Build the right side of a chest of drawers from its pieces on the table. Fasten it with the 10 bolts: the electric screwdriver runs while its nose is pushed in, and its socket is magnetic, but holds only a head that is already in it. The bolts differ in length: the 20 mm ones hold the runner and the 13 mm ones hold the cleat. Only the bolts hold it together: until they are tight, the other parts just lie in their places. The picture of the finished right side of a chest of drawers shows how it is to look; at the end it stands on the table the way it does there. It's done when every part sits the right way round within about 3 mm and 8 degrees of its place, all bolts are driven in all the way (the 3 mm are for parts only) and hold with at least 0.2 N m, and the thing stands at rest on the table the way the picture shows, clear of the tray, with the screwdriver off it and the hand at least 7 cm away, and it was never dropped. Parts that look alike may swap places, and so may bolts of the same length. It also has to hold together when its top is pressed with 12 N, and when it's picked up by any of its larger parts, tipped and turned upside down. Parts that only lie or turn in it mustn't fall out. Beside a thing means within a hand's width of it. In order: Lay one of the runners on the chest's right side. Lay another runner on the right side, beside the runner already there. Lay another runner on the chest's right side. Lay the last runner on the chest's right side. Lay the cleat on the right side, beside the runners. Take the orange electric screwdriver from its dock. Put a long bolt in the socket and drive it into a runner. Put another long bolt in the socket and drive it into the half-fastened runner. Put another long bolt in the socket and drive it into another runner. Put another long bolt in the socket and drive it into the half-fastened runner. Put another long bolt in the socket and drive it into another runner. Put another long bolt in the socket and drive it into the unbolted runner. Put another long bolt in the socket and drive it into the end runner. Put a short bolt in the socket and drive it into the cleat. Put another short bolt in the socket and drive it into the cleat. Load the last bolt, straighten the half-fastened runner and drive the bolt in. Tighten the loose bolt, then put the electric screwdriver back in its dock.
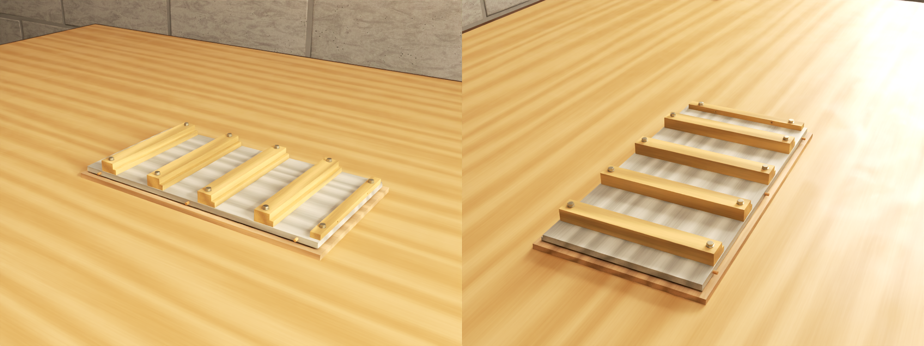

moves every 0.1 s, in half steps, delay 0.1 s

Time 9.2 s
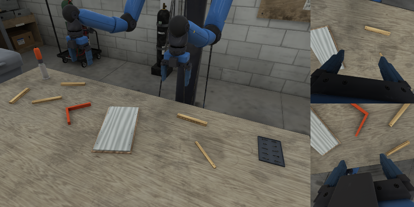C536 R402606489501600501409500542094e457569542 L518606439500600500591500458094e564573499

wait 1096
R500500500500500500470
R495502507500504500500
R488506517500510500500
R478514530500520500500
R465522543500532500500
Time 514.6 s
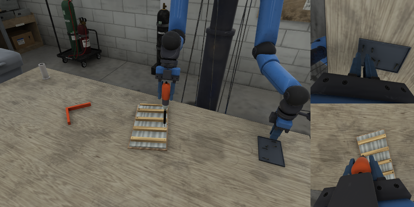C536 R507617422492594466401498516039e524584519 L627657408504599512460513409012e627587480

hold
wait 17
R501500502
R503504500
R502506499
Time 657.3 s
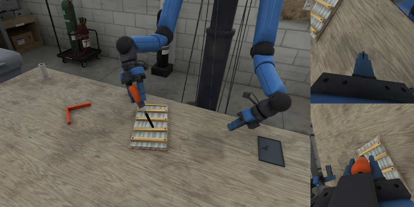C536 R482617418524582448417545534039e508581517 L578652416445579527580540545001e623586477

R597480520500502497500 L454490516551450501500
R596480522 L458490515547456499500
R593478524 L464490513542462498500
R593476524500500497500 L475492510530474499500
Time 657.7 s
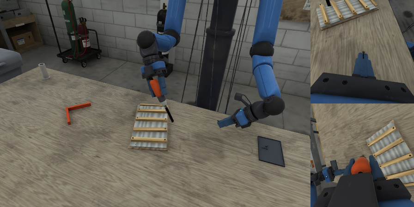C536 R503613423524582449419546535039e518586525 L568650420434568532555514582001e621585476

R593476521500502497500 L485494507517484499500
R593478521 L492498503507492499500
R593480521 L498500501503498500500
R585486517500500497500
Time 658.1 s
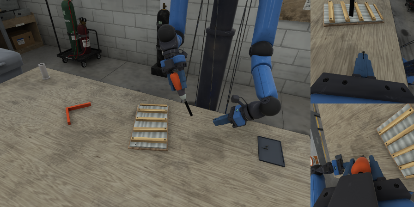C536 R524608428524582448419546537039e525588532 L564648421430563533542500591001e621585476

R574492513
R556502507
R540510502499500498500
R521512501
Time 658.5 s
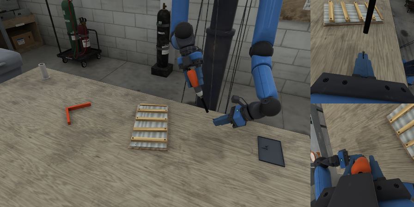C536 R540607431524582448420547537039e529589535 L564649421430563533542500591001e621585476

R508508501
R503504500
L500498500
hold
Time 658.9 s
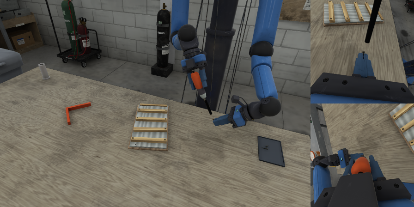C536 R543609431525582448420547537039e529589536 L564649421430563533542500591001e621585476

R500496500
hold
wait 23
R502500499
R503504498
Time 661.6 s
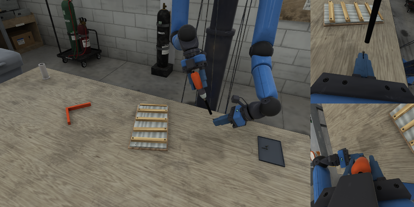C536 R543609430525582448420547537039e529589536 L564648421430563533542500591001e621585476

R506510498
R509516495
R509516495
R508512497
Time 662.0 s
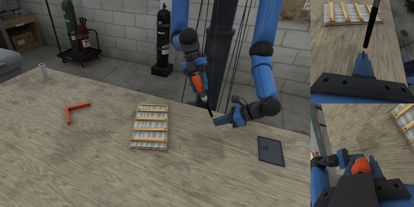C536 R545612429525582448420547537039e530589536 L564648421430563533542500591001e621585476

R504508499
R504506499
R504506499
R506506501
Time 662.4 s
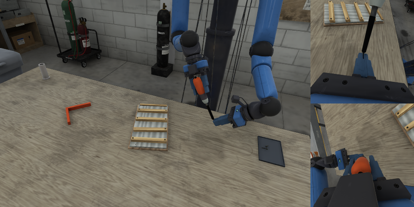C536 R546615429525582448420547537039e530589536 L564648421430563533542500591001e621585476

R506508501
R506510501 L498496501
R506510501
R504510499
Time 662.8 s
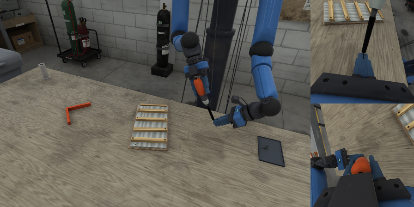C536 R547616429524582448420547537039e530589536 L564649421430564533542500591001e621585476

R504508499
hold
hold
R500504500
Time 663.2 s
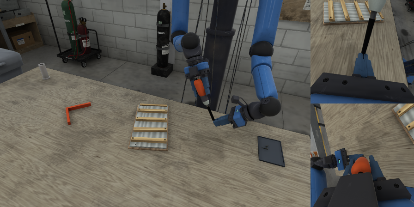C536 R547616428525582448420547537039e530589536 L564649421431564533542500591001e621585476

R500502500
R498500501
R498498501
R500498503
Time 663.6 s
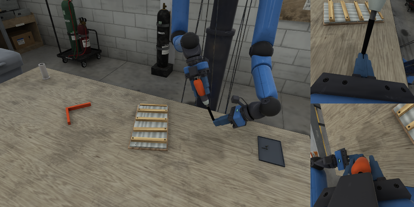C536 R547616428525582448420548537039e530589536 L564649421430564533542500591001e621585476

hold
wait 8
L500498500500500500515
L500498500500500500510
hold
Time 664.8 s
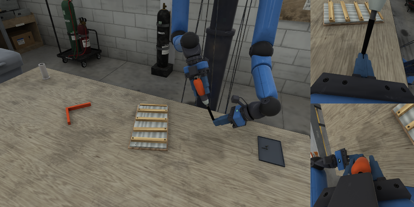C536 R547616429525582448420548537039e530590537 L564649421430564533543500590001e621585476

hold
hold
hold
R500496500
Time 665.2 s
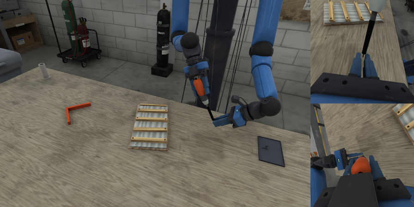C536 R547616429524582448420547537039e530589537 L564649421430564533543500590011e621585476

L503498500
R498492501 L509496498
R492486503 L521494494500496497500
R486484508500500503500 L533496490503492490500
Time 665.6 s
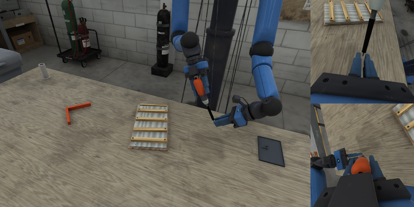C536 R546615429525582448420547537039e530589536 L565648420430564533542500591011e621585476

R479488522502498506500 L550504486507486479500
R467492536503496510500 L569510481508478465500
R455498553504496518500 L588516477510466454500
R445506566504494522500 L600522472509458447500
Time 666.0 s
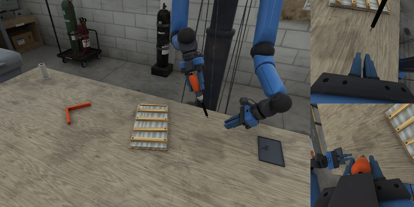C536 R540613435520584450416541536039e529590539 L578649416440575527527488595011e623586477

R437510572507492525500 L606522473507454444500
R434510572508492527500 L607520472504450444500
R433510573510490525500 L609520471500446444500
R435508576510490525500 L608520469495446448500
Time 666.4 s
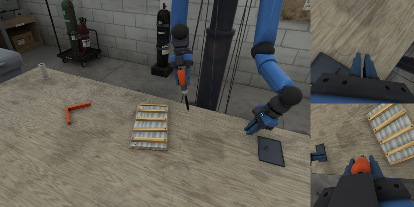C536 R526615451507589456408523532039e529591550 L602654410469594513484481597011e625587481

R438508577510492525500 L595516472491452456500
R444508574511492524500 L578512477492460463500
R453510563510492520500 L557508486492470473500
R463512544507494515500 L534504491495482484500
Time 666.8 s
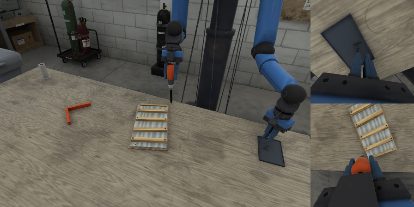C536 R513617467493593463404504526039e531591562 L621657405496600502448496586011e626588482

R479514524 L515502496
R487510510501500504500
R495506504 L500500500499500498500
R498504501
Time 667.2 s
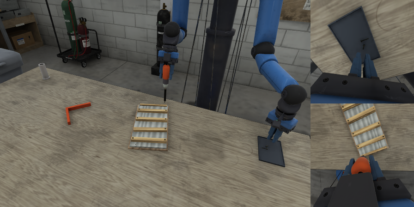C536 R509620472489593465403497525039e533590567 L624658404501600500444500583011e626588483

hold
hold
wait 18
R500502500
R500506500
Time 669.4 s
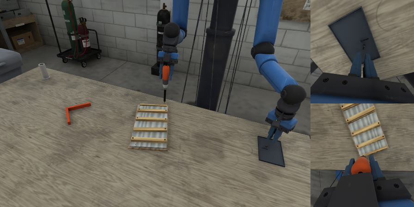C536 R509621472489593465403497525039e533590567 L624658404501600500444500583011e626588483

R500506500
R498506501
R498506501
R500506500
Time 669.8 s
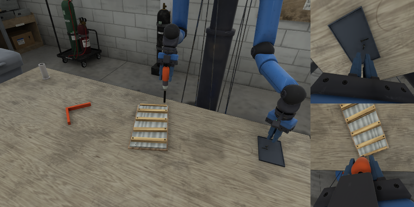C536 R509623471489593465403497525039e533590567 L624658404501600500444500583011e626588483

R500506500
R500506500
R498506501
R498504501
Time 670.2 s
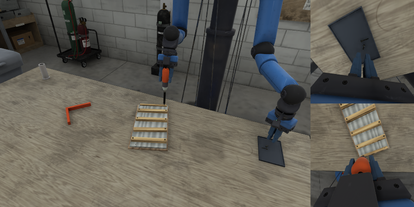C536 R508625471489593465403497525039e533590568 L624658404501600500444500583011e626588483

R500502500
hold
hold
hold
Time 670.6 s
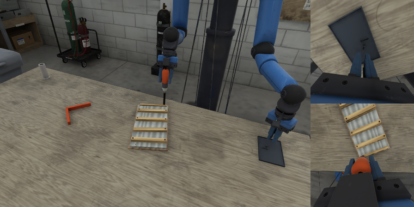C536 R508626471489593465403498525039e533590568 L624658404501600500444500583011e626588483

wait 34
L500502500
R501502502 L496508498
R501506502 L495516497
R500510503 L493524495
R501512502 L493524495
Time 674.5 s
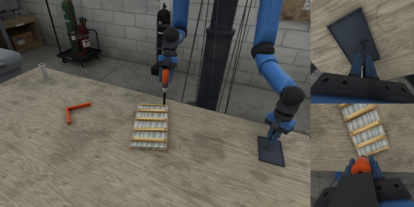C536 R508626471488593465403497525039e533590568 L624660404501600500444500583011e626587482

R501510502 L495520497
L497516500
L498512501
L500506500
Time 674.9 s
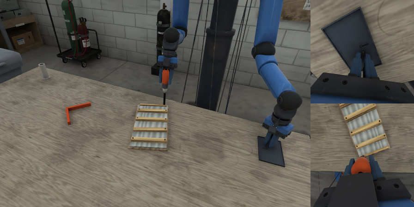C536 R509627472488593465403497525039e533590569 L623664403501600500444500583011e626587480

L500504500
hold
R500508500
L499502498500500500488
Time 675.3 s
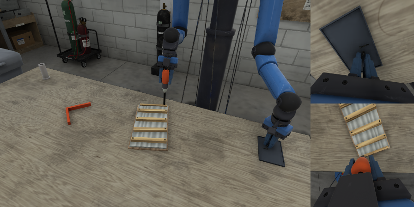C536 R509626472488593465403497525039e533590569 L623665403501600500444501583011e626587480

R500508500
hold
R500508500
hold
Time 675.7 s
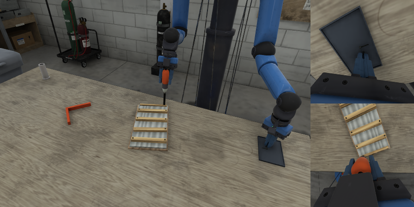C536 R508627472488593465403497525039e533590569 L622665403501600500444501583002e626587480

hold
L500502500
hold
R500508500
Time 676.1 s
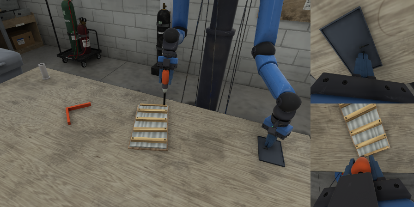C536 R508627472488593465403497525039e533590569 L622665403501600500444501583001e626587480

hold
hold
hold
hold
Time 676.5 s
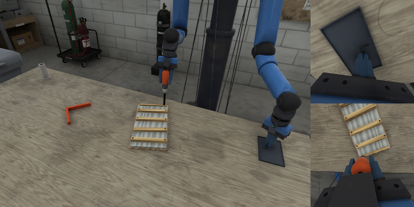C536 R508627472488593465403497525039e533590569 L622665403501600500444501583001e626587480

hold
hold
hold
R501506502
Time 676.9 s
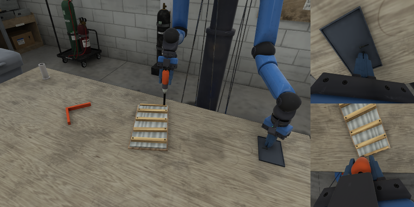C536 R508627472489593465403497525039e533590569 L622665403501600500444501583001e626587480

hold
hold
R500508500
hold
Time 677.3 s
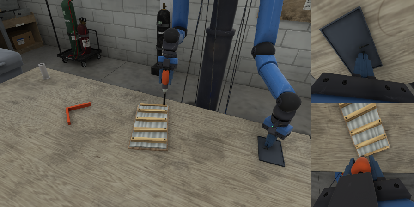C536 R509627472488593465403497525039e533589569 L622665403501600500444501583001e626587480

hold
hold
hold
hold
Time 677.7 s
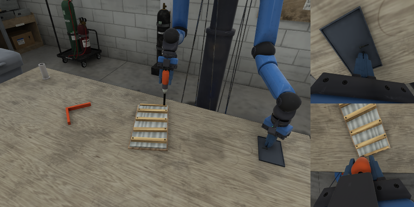C536 R508627472488593465403497525039e533590569 L622665403501600500444501583001e626587480

R501508502
hold
hold
R500508500
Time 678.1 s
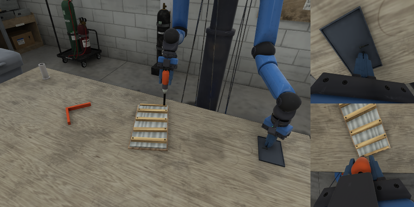C536 R509628472488593465403497525039e533589569 L622665403501600500444501583001e626587480

hold
hold
hold
hold
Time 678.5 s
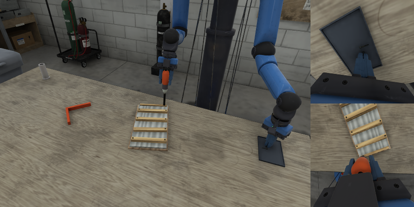C536 R508628471489593465403497524039e533590569 L622665403501600500444501583001e626587480

R501508502
hold
R500508500
hold
hold
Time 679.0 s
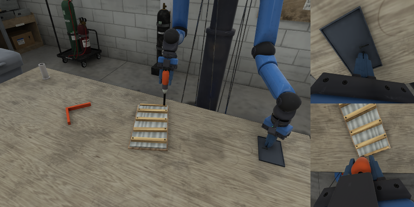C536 R508628472488593465403497525039e533590569 L622665403501600500444501583001e626587480

R500510500
hold
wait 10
R498506501
R498502501
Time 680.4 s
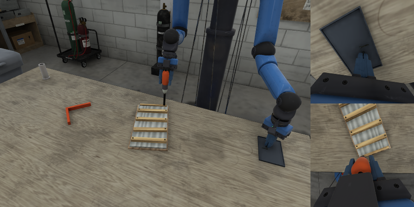C536 R508628471488593465403497525039e533590569 L622665403501600500444501583001e626587480

R500500500
R500500500
R500500500
hold
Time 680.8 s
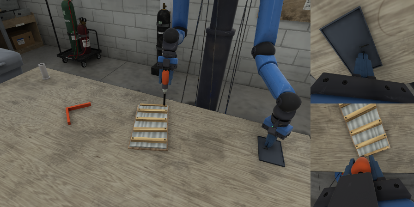C536 R508627471489593465403498525039e533590568 L622665403501600500444501583001e626587480

hold
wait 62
L500500500
R498500501 L500496500
R494500502499500496500 L498488501501500502500
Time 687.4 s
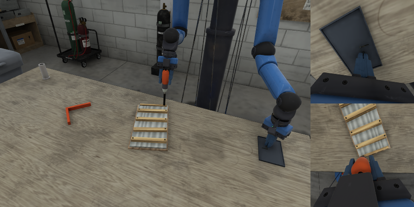C536 R508627471489593465403498525039e533590569 L623665403501600500444501583001e626587480

R489500506497500490500 L492476503501504504500
R483500508495500487500 L482470506502510509500
R479500512491500482500 L457468513505522516500
R473502514489500476500 L432470517508532527500
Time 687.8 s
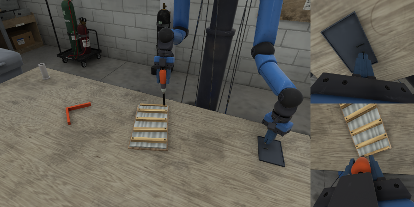C536 R505627473497592461403507524039e535589569 L619660404496600501449496586001e626587482

R468504515489500473500 L412476523508542537500
R467506516489500473500 L397478527507550545500
R468508515489500476500 L389480531505552552500
R470508513490502477500 L388478535502552554500
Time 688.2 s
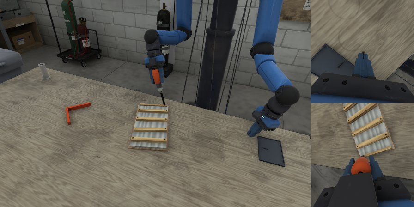C536 R499629476517586452407530522039e540590566 L599655410470594513484481597001e625587481

R474504513492502483500 L392476537495548555500
R482498509494502489500 L396476536492544555500
R491488505497500492500 L405480531491540553500
R499480498 L417482524490532546500
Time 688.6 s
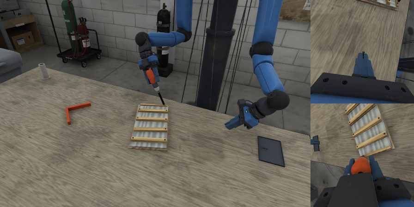C536 R494629478527580447412543520039e539590561 L575650418441577527527487596001e623586479

R513472487500502497500 L442490517493522533500
R530468474 L465494510494512522500
R545468457502504499500 L485496504
R558468444502506499500 L497500502500502503500
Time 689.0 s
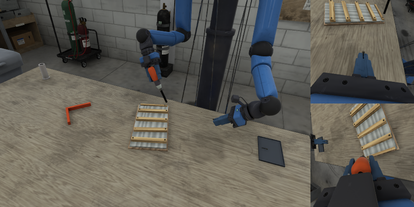C536 R498623474528580447413544522039e538590561 L564648421430564532542500591001e621585476

R567468440502506496500
R569468439501506494500
R568468434502506496500
R565466434502506496500
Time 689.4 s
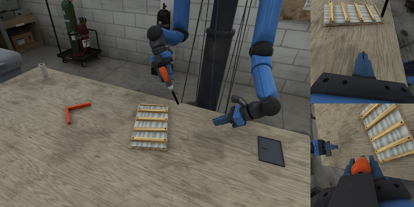C536 R513617460526581448415545527039e534591560 L563648421430563533542500591001e621585476

R565466434502506496500
R568468434502506496500
R568470434500506497500
R565472437500506497500
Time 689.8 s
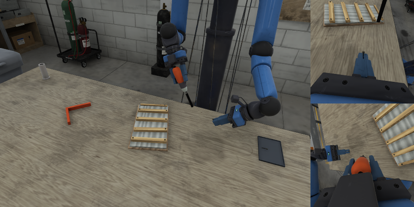C536 R527610445525582448417546532039e529591550 L563648421430563533542500591001e621585476

R558478442502506496500
R552486449502506496500
R540496464
R528506478
